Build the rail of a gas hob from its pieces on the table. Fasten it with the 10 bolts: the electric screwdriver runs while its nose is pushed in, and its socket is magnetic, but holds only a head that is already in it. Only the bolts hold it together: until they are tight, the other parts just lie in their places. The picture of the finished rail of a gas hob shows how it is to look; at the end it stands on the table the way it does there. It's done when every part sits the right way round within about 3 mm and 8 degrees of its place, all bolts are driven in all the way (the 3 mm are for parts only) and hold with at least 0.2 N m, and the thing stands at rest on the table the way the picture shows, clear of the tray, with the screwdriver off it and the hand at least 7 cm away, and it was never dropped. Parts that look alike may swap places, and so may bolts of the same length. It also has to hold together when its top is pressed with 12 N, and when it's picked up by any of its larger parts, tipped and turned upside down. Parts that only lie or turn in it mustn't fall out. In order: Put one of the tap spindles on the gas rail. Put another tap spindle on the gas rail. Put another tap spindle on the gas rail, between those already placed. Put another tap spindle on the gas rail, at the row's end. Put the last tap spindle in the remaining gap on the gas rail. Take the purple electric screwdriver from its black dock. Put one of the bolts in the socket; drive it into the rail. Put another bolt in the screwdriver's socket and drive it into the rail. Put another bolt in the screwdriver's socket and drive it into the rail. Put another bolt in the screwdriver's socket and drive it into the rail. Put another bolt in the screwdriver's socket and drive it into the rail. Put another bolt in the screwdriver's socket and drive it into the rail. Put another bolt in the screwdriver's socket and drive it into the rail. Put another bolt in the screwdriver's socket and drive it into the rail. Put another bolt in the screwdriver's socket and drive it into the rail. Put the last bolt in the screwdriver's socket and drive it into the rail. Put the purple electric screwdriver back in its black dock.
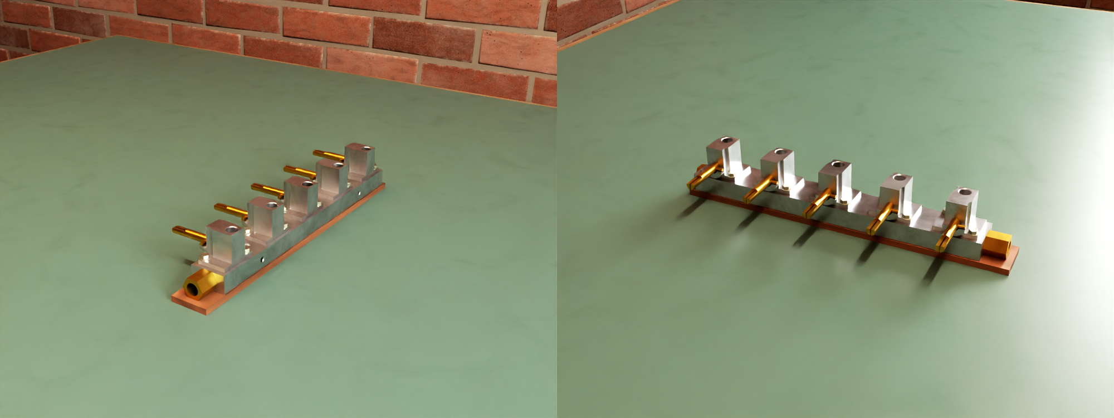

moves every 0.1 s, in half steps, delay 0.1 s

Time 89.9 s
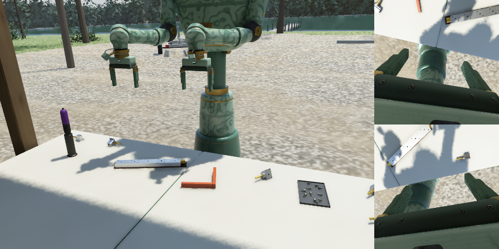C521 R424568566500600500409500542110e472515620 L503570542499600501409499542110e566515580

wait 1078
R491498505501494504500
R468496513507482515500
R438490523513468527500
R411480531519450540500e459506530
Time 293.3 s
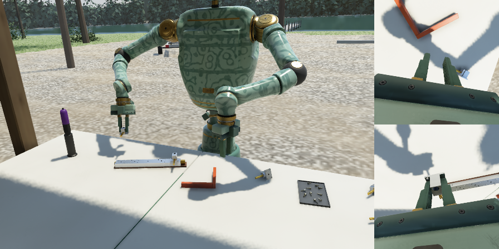C521 R415625568499594466600500497019e406545653 L529622492500600499571500570028e596552517

B526530500
L502500499 B527531500
B528532500
B527531500
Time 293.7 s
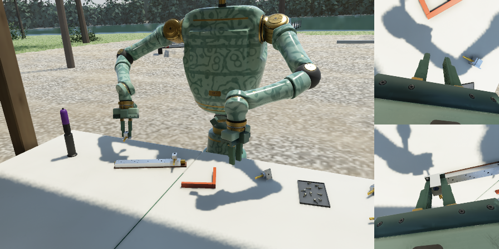C521 R422625553499594466600500497019e413545638 L536622477500600500571500571028e602552502

B525530500
B523526500
B519522500
B514516500
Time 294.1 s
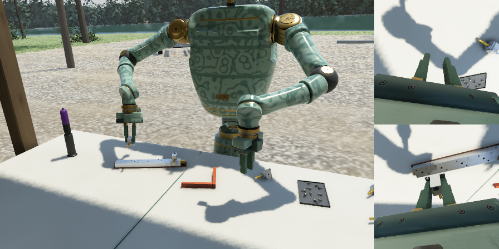C521 R429625539499594466600500497019e419545622 L542622463500600500571500571028e609552487

B509511500
hold
hold
hold
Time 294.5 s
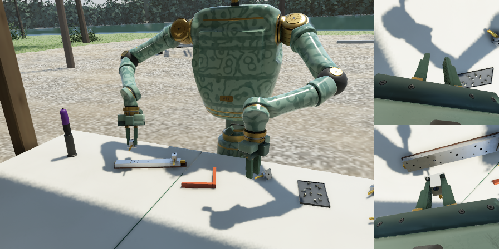C521 R432625532498594466600500497019e422545616 L546622456500600500571500571028e612552481

hold
hold
hold
hold
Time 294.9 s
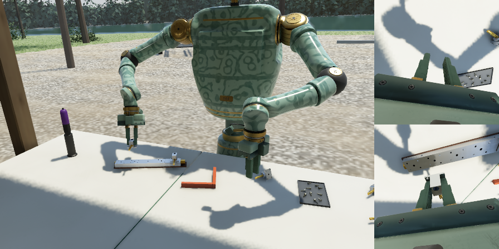C521 R432625532499594466600500497019e422545617 L545622456500600500571500571028e612552481

hold
hold
hold
hold
hold
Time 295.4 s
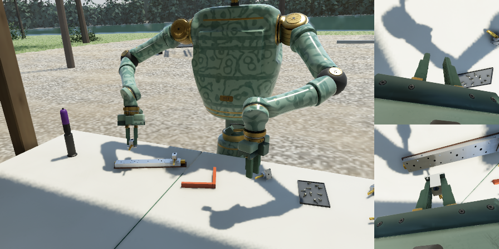C521 R432625532499594466600500497019e422545617 L545622456500600500571500571028e612552481

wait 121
R500504500 L509490501500496500500
R502514499 L526474502501488497500
R502532499 L553468501503478495500
R502552499 L583478504503468495500
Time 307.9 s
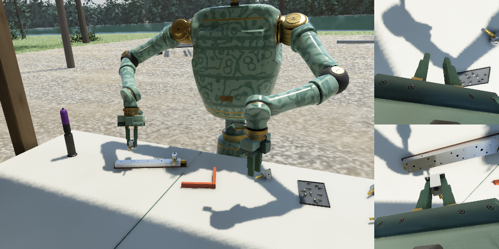C521 R432627532499594466600500497019e423546616 L548619456501600500568500573028e615550481

R502558499 L603490506503464495500
R503546501 L609500506504462492500
R501530502 L609506506504462492500
R500520500 L609510506503462491500
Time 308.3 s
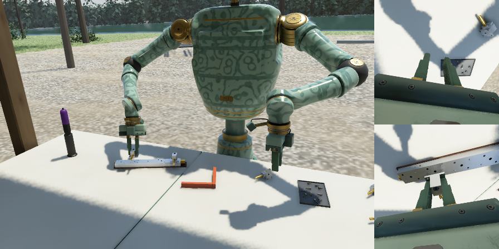C521 R432638531499594466600500497019e425553614 L568616457505600502547496588028e631545483

R500514500 L609512506503462491500
R501508502 L609516506501462491500
R501502502 L609518506501464491500
R500500500 L607518507501464491500
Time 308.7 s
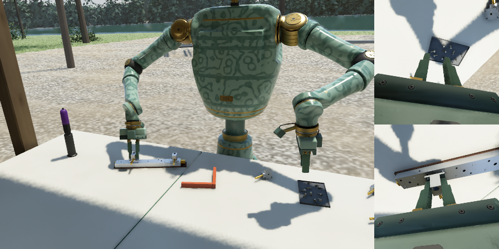C521 R432642532499594466600500497019e427555613 L591619458510599506520492598028e645541490

L606520507499464490500
L607524507499464490500
L607528507499464490500
L606530507497464491500
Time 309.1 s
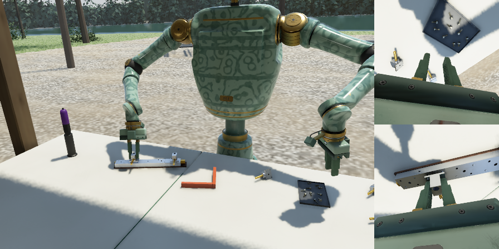C521 R432642532499594466600500497019e427555613 L615624460515598509492492599028e656536497

L604532508497464491500
L602534509497464491500
L592540510496466489500
L573542510497472491500
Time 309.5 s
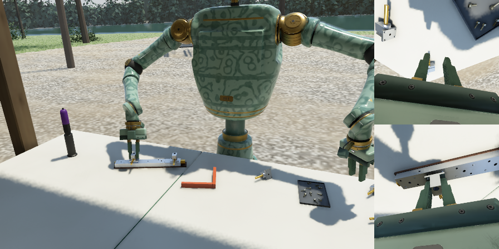C521 R432642532499594466600500497019e427555613 L637631461519597512464495593028e661534501

L551540508497478492500
L529532505498486494500
L511522503
L503514501
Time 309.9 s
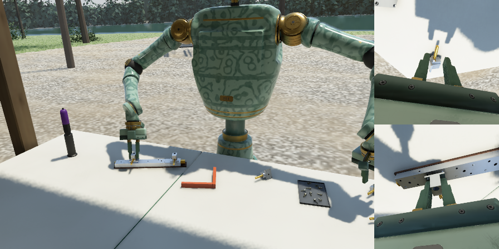C521 R432642532499594466600500497019e427555613 L649640462522596514449499586028e660537502

L501506502500500500500
hold
hold
hold
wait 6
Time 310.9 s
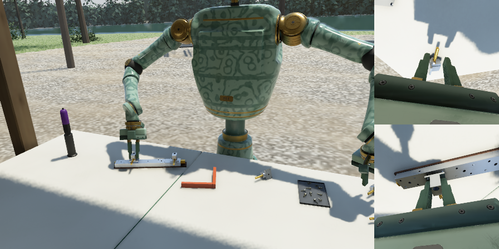C521 R432642532499594466600500497019e427555613 L649642463522596514448499586028e660538502

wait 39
R501500502 L503504501
R501504502 L505516503
R501506502498498501500 L508526504
L508528504
R500502500500500500500 L506522504
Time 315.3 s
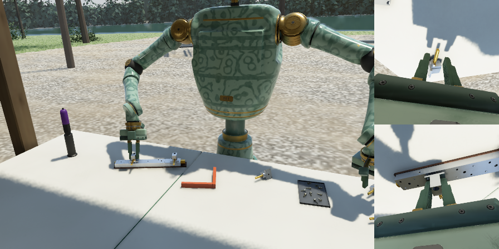C521 R432643532499594466600500497019e427555613 L650645463522596514448499586028e658540502

L504516505
R501500502 L503508503
L503504501
R499500503 L500502500498500501472
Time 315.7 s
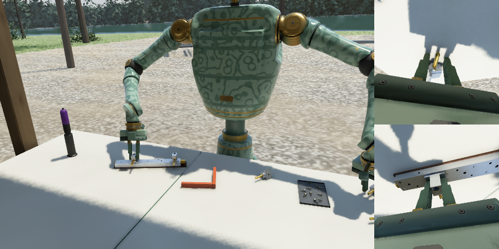C521 R432643532499594466600500497019e427555613 L651649464522596514448499586028e657542502

R498502501
R500502500
hold
hold
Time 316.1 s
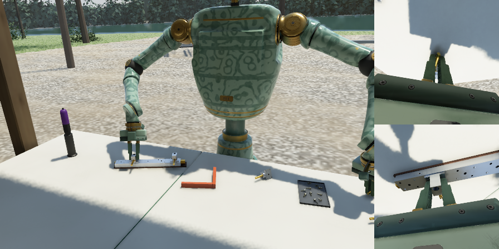C521 R432643532499594466600500497019e427555613 L651649464522597514448500586007e657542502

hold
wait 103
R500502500500500500515
hold
hold
